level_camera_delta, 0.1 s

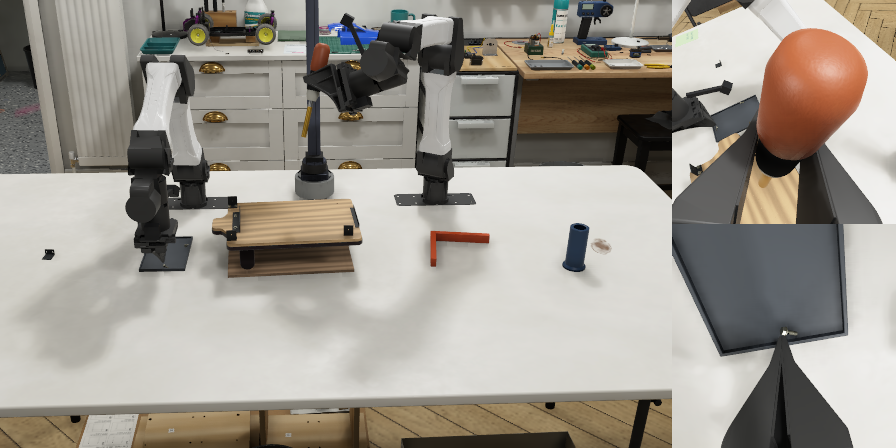R -358 806 1472, 0 100 -2, 100 0 5, 0. L -49 472 1640, -89 39 24, 40 38 84, 29. Camera 835, 0 44 90, 100 0 0

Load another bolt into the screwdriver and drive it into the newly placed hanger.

R500502501501500500500 L500500500500500500490
